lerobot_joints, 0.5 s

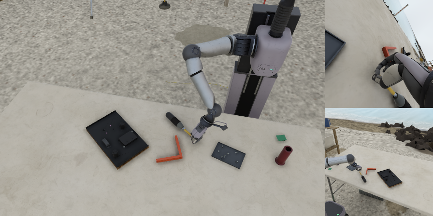R joints 108 57 37 109 44 61 -70, 482 -296 20, -6 -5 -100, 78 -62 -1, 0, tips 15 34 90, 16 45 91, 5 37 57, -8 35 51. Torso joints 740. Base. Camera 1227 -302 1125, -64 -15 -76, -22 98 -1
{"j1.pos": 108.5, "j2.pos": 57.1, "j3.pos": 36.6, "j4.pos": 108.9, "j5.pos": 44.3, "j6.pos": 60.6, "j7.pos": -70.2, "grip.pos": 0, "thumb_x.pos": 15.4, "thumb_y.pos": 34.3, "thumb_z.pos": 89.7, "index_x.pos": 15.8, "index_y.pos": 45.4, "index_z.pos": 90.7, "middle_x.pos": 5.2, "middle_y.pos": 36.7, "middle_z.pos": 57.4, "ring_x.pos": -8.2, "ring_y.pos": 35.0, "ring_z.pos": 51.0, "t1.pos": 739.6, "forward.pos": 0.0, "left.pos": 0.0, "turn_left.pos": 0.0}

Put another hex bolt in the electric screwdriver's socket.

{"j1.pos": 107.5, "j2.pos": 57.1, "j3.pos": 36.2, "j4.pos": 109.2, "j5.pos": 42.6, "j6.pos": 60.5, "j7.pos": -68.7, "grip.pos": 0, "thumb_x.pos": 14.5, "thumb_y.pos": 35.3, "thumb_z.pos": 89.7, "index_x.pos": 15.7, "index_y.pos": 44.2, "index_z.pos": 90.1, "middle_x.pos": 5.1, "middle_y.pos": 36.8, "middle_z.pos": 57.7, "ring_x.pos": -8.1, "ring_y.pos": 35.0, "ring_z.pos": 50.3, "t1.pos": 739.6, "forward.pos": 0.0, "left.pos": 0.0, "turn_left.pos": 0.0}
